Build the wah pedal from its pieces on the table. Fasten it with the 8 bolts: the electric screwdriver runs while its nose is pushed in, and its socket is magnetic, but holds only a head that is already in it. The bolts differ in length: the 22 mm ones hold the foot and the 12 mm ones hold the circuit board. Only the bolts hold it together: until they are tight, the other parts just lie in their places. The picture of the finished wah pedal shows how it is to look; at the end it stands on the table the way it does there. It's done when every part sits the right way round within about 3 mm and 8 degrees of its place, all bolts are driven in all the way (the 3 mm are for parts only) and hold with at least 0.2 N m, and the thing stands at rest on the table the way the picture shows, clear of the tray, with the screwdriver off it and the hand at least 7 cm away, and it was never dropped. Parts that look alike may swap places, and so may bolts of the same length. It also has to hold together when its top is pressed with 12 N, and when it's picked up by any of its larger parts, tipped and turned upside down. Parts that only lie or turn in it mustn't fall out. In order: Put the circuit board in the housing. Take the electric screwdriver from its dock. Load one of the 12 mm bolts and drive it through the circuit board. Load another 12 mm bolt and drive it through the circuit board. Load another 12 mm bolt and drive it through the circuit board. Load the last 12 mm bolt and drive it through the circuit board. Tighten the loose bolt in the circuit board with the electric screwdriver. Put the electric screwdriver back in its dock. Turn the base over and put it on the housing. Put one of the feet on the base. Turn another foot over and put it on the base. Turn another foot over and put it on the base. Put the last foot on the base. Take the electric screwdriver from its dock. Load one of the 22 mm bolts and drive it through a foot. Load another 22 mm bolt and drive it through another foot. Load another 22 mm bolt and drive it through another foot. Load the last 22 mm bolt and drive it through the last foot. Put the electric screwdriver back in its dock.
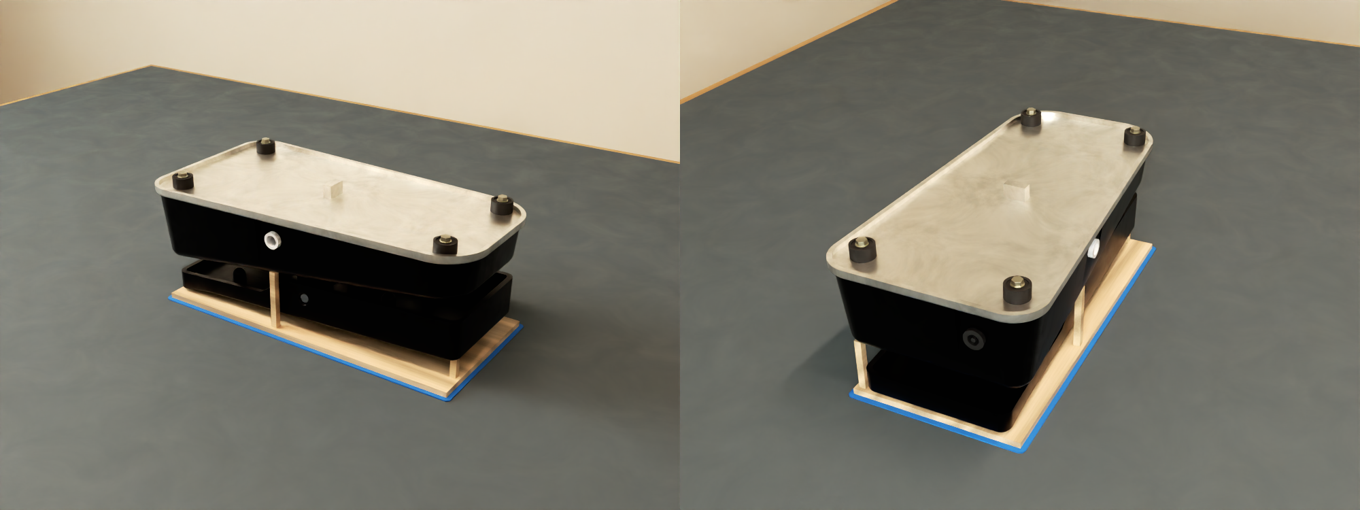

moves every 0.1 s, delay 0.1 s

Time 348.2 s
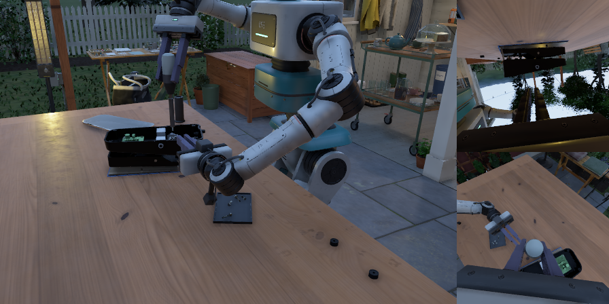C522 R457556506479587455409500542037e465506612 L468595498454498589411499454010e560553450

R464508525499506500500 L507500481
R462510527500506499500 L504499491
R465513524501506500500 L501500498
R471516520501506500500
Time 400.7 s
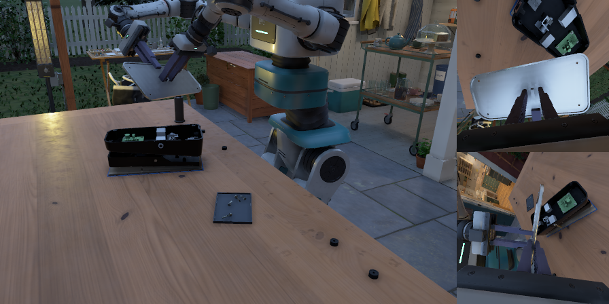C522 R440563582558562447440576524007e461514663 L446570577440576525446485417021e504501489

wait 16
R501500500500500499523
hold
hold
R500499500
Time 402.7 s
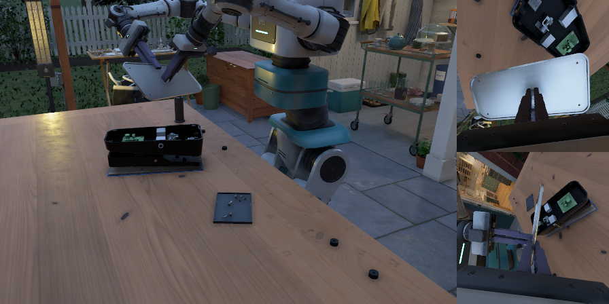C522 R440563582558562447441577524022e461514663 L447570577441577525446485417007e504502489

hold
hold
R500500501
R498498502
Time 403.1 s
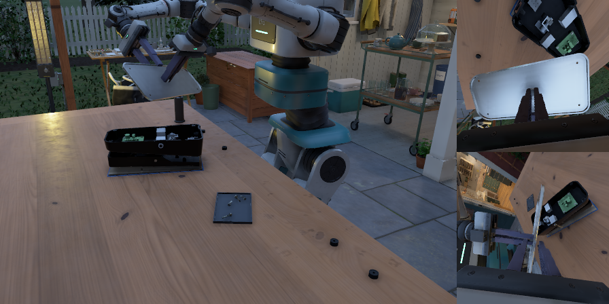C522 R440563582559562447441577524030e461514663 L446570577441577525446485417007e504502490

R496495504
R493491506
R491489508
R489487510
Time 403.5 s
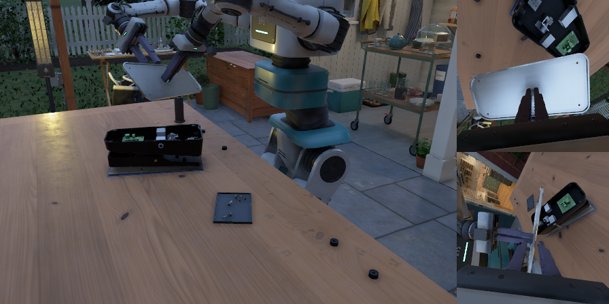C522 R437560585558562447441577524030e461514662 L446570577441577525446485417007e504502490

R489487511 L500499499501499501500
R490488510 L500500497501497500500
R492491508 L501502495502494498500
R496495504 L501503494504491497500
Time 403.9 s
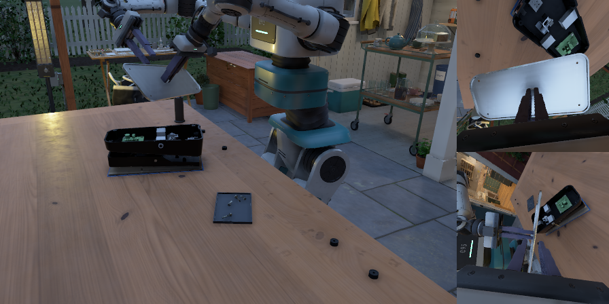C522 R433555589558562447441577524030e460512660 L446571576440577524449486415007e504502489

L500505491505487496500
L500507487506483495500
L501508486506481493500
L501508485507479493500
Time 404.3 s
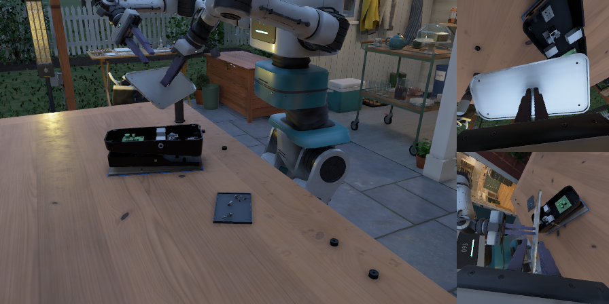C522 R432554590558562447441577524030e460512659 L446574572442580517468497405007e504504489

L500508484507478493500
L499509483506478493500
L500509483506478492500e500502501
L500507484506478492500
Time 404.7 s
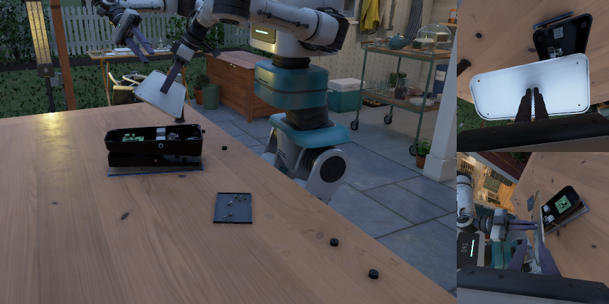C522 R432554590558562447441577524030e460512659 L446578565448585506502508400007e503507489

L500506484506478493500
L501507484506478493500
L501508484506478493500
L500507485505478493500
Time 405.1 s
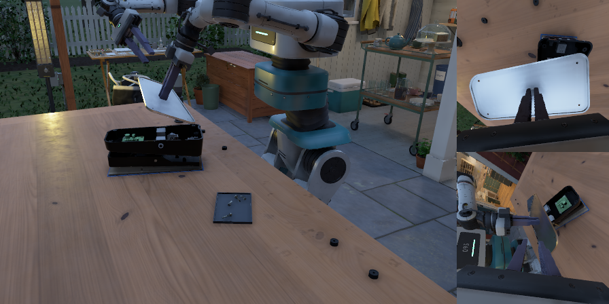C522 R432554590558562447441577524030e460513659 L446582558458591498537515408007e502509490

L500506485505478493500
L499505485505478493500
L499506485505477493500
L499507486505477493500e499503501
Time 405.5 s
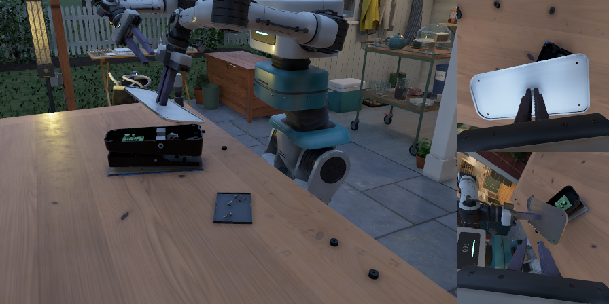C522 R432554590558562447441577524030e460513659 L446585551470595493567516428007e501512489

L499506487505478493500
L498506487505478493500
L498507488505477494500
L498507488504477494500
